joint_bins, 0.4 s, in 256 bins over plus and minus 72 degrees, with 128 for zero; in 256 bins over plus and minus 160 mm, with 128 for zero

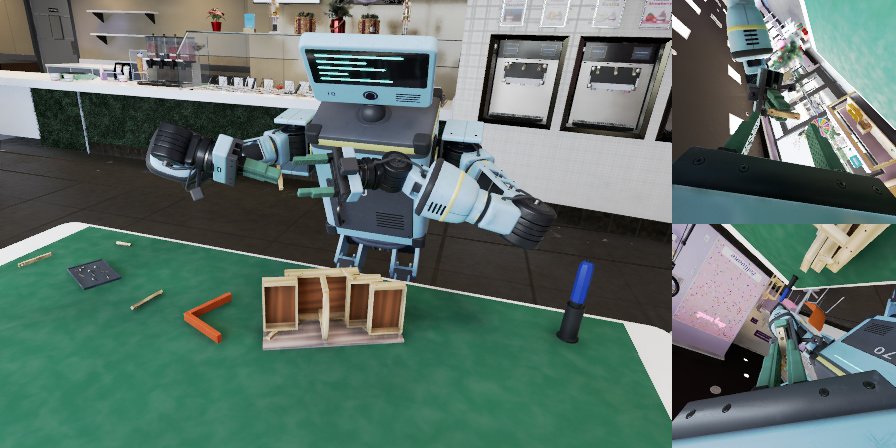R joints 111 35 -56 74 143 -84 -109, 547 -104 1133, -30 91 -28, -58 -41 -71, 9. L joints 107 33 -70 123 23 -36 105, 519 -56 1129, 56 -83 0, 59 40 -70, 64. Torso joints 366. Base. Camera 1344 276 1386, -89 -27 -38, -30 95 3

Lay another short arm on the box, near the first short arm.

128 128 128 128 128 128 128 15 128 125 128 124 128 128 127 149 128 128 128 128
